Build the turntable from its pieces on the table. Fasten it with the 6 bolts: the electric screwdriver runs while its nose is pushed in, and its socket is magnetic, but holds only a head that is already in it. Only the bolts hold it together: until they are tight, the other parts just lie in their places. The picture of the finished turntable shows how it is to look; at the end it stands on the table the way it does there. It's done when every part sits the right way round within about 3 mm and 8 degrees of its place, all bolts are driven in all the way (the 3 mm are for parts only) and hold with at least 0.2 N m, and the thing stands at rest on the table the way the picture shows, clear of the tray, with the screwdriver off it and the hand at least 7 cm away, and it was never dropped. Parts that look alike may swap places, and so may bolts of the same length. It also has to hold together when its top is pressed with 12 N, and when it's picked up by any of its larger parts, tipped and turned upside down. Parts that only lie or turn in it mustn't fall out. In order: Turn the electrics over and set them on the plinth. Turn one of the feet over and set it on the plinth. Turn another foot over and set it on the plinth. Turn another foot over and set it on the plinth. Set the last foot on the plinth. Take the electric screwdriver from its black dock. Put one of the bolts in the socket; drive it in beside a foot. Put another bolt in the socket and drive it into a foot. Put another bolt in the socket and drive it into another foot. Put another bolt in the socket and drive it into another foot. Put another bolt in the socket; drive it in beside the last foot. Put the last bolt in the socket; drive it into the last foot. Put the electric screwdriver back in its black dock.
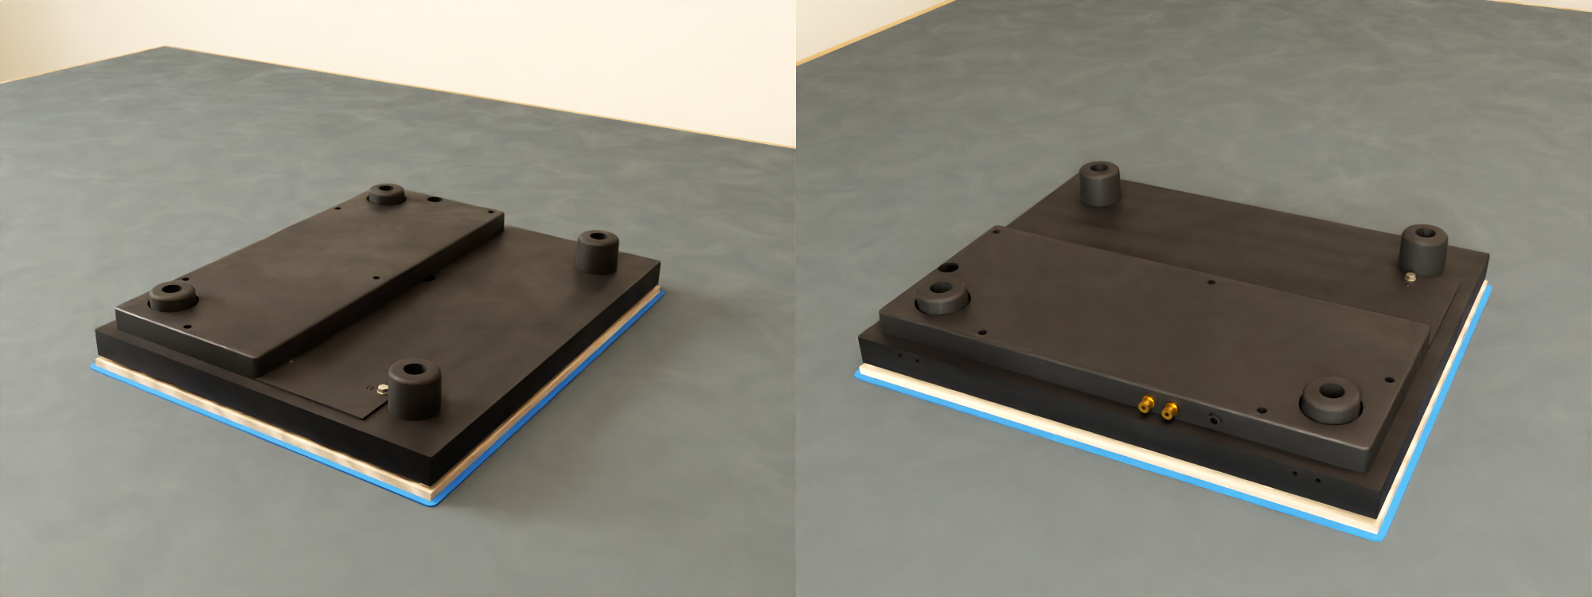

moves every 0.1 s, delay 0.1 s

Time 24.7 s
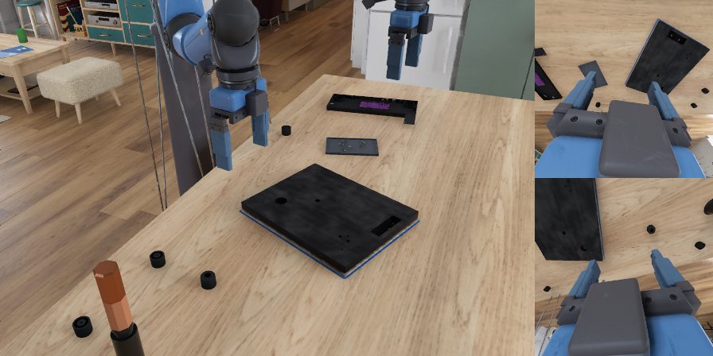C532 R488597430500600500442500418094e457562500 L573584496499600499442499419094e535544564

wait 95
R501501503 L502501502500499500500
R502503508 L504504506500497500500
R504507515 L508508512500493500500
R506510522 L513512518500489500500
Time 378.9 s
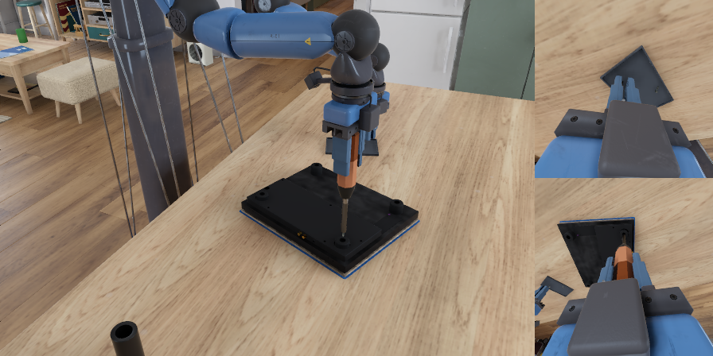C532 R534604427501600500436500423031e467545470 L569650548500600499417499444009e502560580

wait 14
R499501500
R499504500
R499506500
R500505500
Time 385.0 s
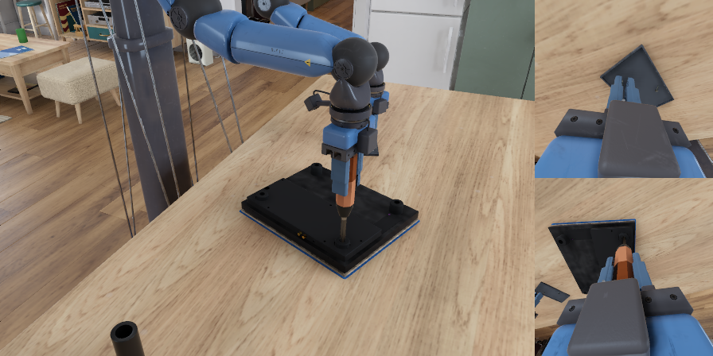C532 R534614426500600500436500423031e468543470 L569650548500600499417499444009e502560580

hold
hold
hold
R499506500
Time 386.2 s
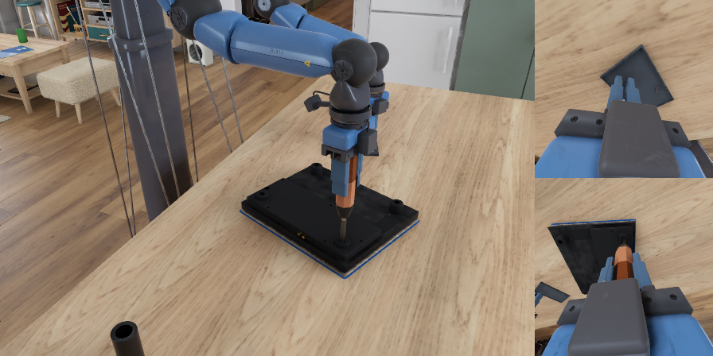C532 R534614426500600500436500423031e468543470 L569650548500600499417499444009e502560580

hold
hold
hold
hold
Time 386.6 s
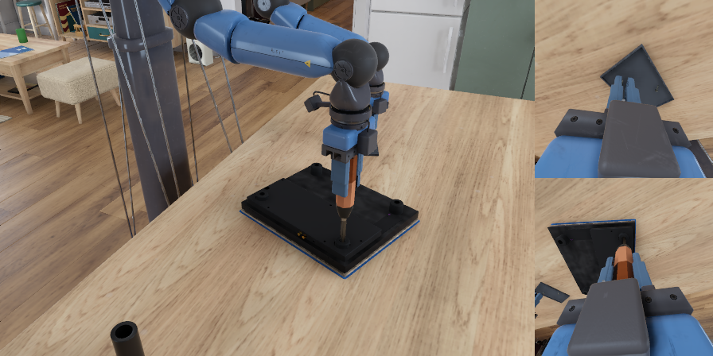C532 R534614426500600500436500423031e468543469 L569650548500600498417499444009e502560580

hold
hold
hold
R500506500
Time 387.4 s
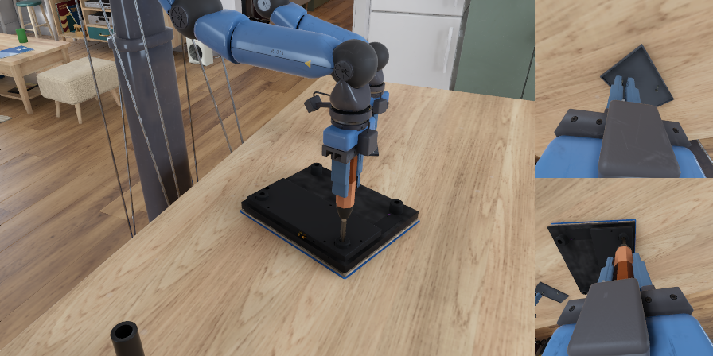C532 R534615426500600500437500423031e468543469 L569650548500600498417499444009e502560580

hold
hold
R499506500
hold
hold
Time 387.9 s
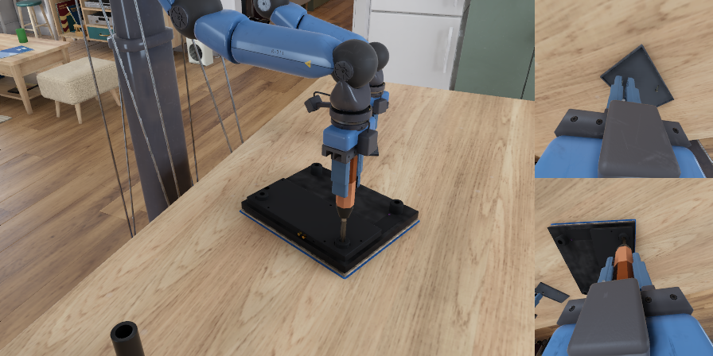C532 R534615426500600500436500423031e468543469 L569650548500600498417499444009e502560580

hold
hold
hold
hold
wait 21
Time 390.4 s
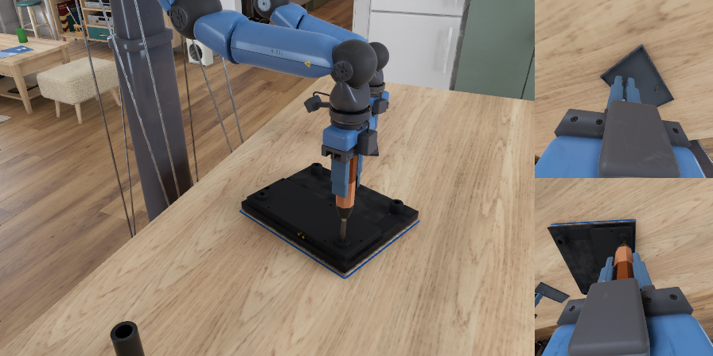C532 R534615426500600500436500423031e468543469 L569650548500600498417499444009e502560580

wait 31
R500505500 L501501499
R500501500 L501504500500499500500
R500495500 L500507500500497500500
R500488500 L500509501501496500500
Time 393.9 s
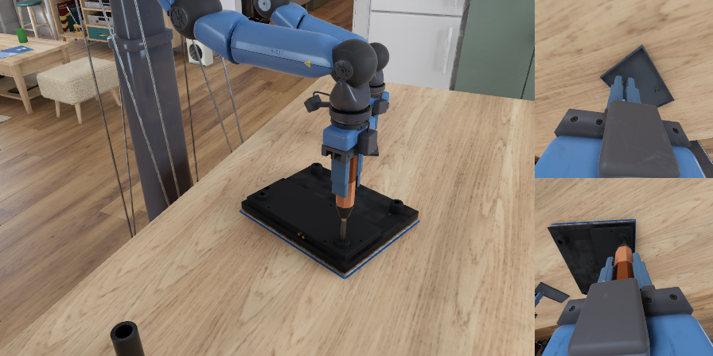C532 R534614426500600500436500423031e468543470 L569651548500600498418499443009e502560579

R500481501 L500510501501497500500
R500473501 L499508501
R500474501 L499506501
R500481501 L499505501
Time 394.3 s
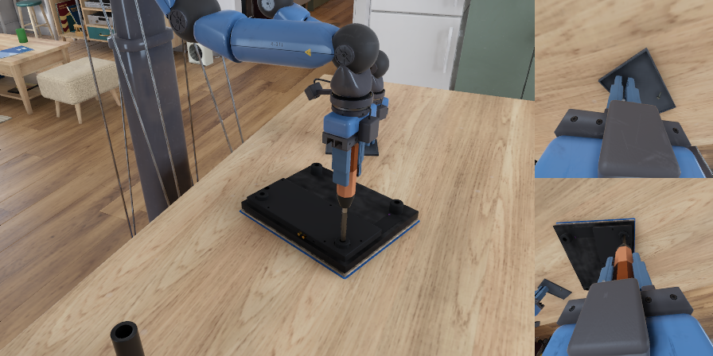C532 R534607426501600500436500423031e467545470 L569655548500600500420500440009e504559578

R500489500 L500504500
hold
L500502499
R501499500 L500502499499500500491
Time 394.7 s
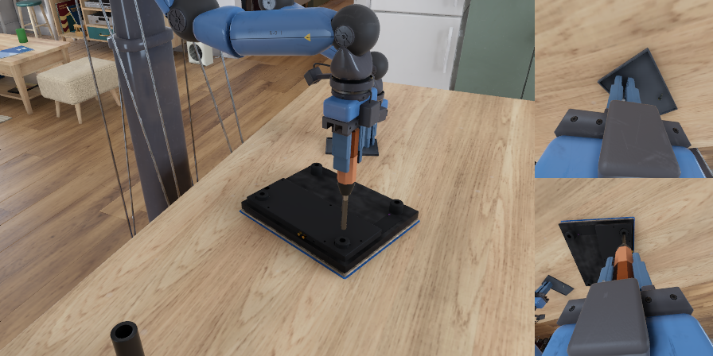C532 R534602426501600500436500423031e467544470 L569656548500600500420500440009e505559578

hold
hold
hold
hold
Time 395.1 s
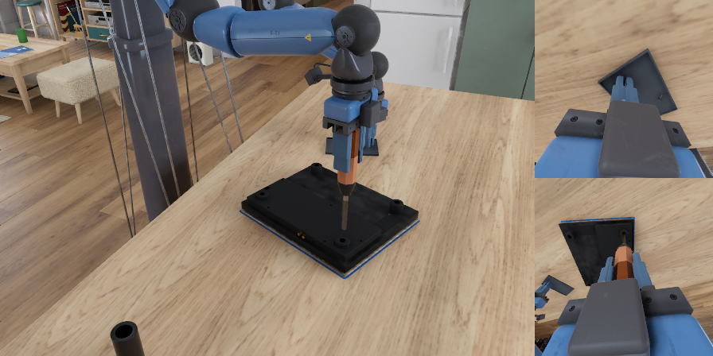C532 R534602426501600500436500423031e467544470 L569656548500600499420500440002e505559578

hold
hold
hold
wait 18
R502498503501499500500 L499500501
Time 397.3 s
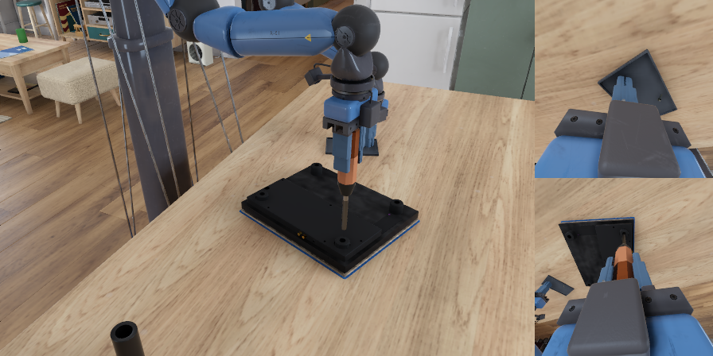C532 R534602426501600500436500423031e467544470 L569656548500600499420500440002e505559578

R505498507501499499500 L499498501
R509497515502498498500 L500494499500497501500
R511497523503496497500 L502489497499494502500
R515497531505494496500 L504485495497488503500
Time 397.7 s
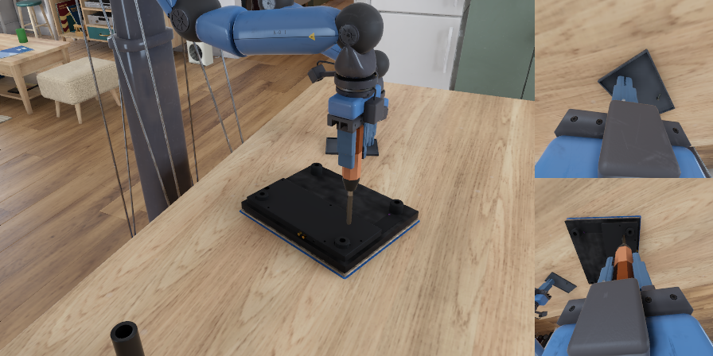C532 R537601431503600502438504421031e467544471 L569654547499600499422499437002e504559578

R520498537506494495500 L506483494495482505500
R523497540508494494500 L509484491494475508500
R523497543509493494500 L510486488493468510500
R521496544510493494500 L510489486493464512500
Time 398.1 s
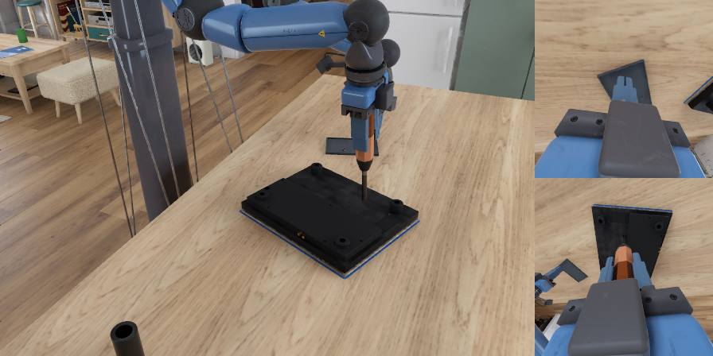C532 R546601447510599513447516417031e469545475 L572647544491599490446486417002e508558578

R519495545511494493500 L508492485493462514500
R518495546512495492500 L507495485493462515500
R518496548513496493500 L505496485494462516500
R517496548513497493500 L504496485495462517500
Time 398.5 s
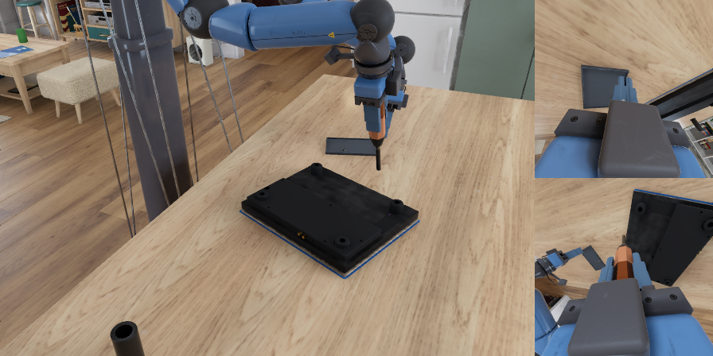C532 R555600467518593531457536417031e470545479 L576645537480594471505472404002e517555577

R516496547514497493500 L503496485496463519500
R514499544513497494500 L502495484496464520500
R513502539511498496500 L501492483497466521500
R510502532508499497500 L500489482497469521500
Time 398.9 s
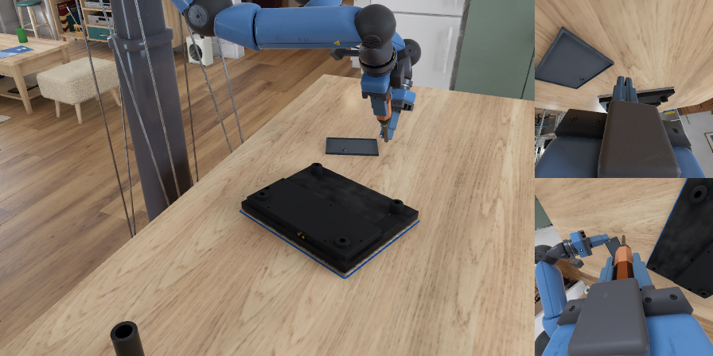C532 R563600487525584549464555424031e472545483 L577643530474585453563478425002e525551576

R507501524506499498500 L499487482498474518500
R503501515 L499487484499480514500
R501501506502500499500 L498488488499486511500
R500500502 L498490491499492507500
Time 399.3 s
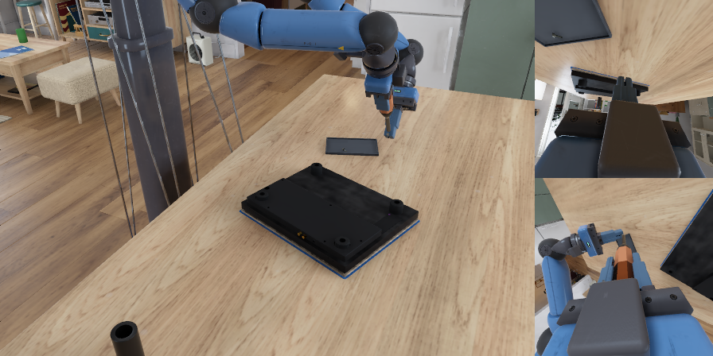C532 R566601497526579555467561428031e474544485 L577637523472577442588496453002e528550575

L499493494
L499496497
L499497499
hold
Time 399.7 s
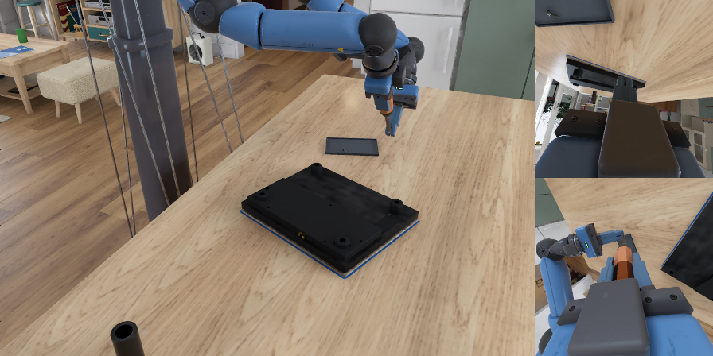C532 R566601497526579555467561428031e474544485 L577635521472575440590500457002e527550575

hold
L500500501500499500500
L500500500
hold
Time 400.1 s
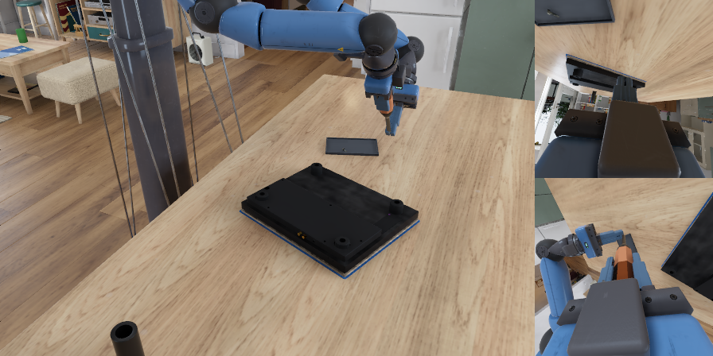C532 R566601497526579555467561428031e474544485 L577635521472575440591500458002e526550575

hold
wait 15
R500500501
R501502502
R501502503
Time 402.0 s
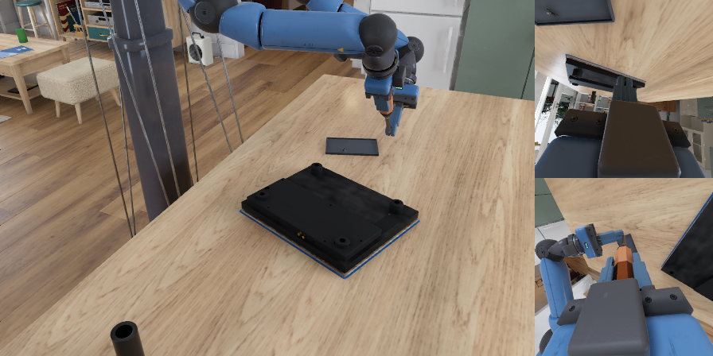C532 R566602497526579555467561428031e474544486 L577635521472575440591500458002e526551575

R502502504
R502503504
R501503504
R502504504
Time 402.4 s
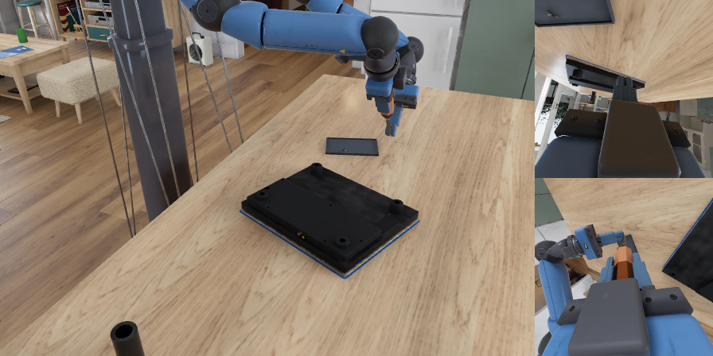C532 R567603498526579555467561428031e475543486 L577635521473575440591500458002e526551575

R499498500 L500498500500500500500
L499498500
hold
hold
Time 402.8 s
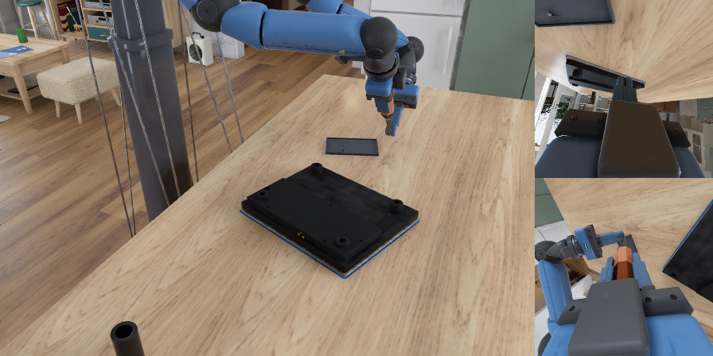C532 R567603499526579555467561428031e475544486 L577635521472575440591500458002e526551576

hold
hold
R501500501
R501502503
R502504505
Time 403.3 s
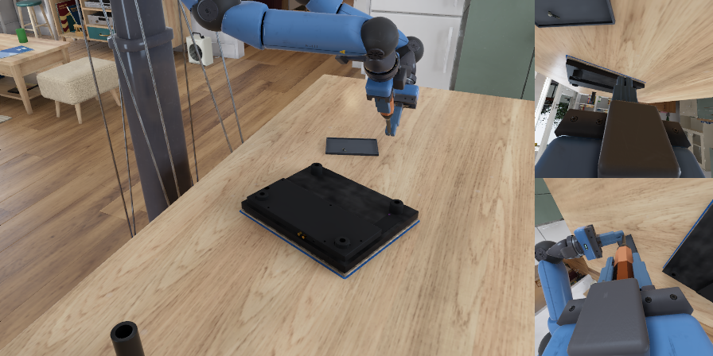C532 R567603499526579556467561428031e475543486 L577635521473576441591500458002e526551576

R502505506
hold
hold
hold
